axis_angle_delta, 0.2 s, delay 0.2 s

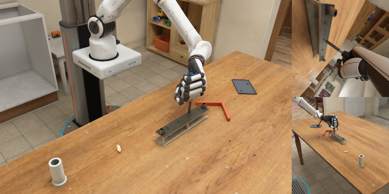R 690 -118 170, -18 -97 -18, 97 -15 -18, 0, tips 49 92 145, 29 60 90, 8 56 92, -14 51 85, -31 49 80. Base. Camera 1228 -779 717, -60 58 -55, 69 73 1

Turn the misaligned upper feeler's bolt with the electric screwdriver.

position: -1.8 0.8 0.2; rotation: 0.00 -0.03 -1.00 13.3; thumb: -0.1 0.1 0.0; index: 0.0 0.2 -0.4; middle: -0.1 0.9 -0.6; ring: -0.1 1.0 -0.6; little: 0.0 0.7 -0.8
base: 0.0 0.0 0.0
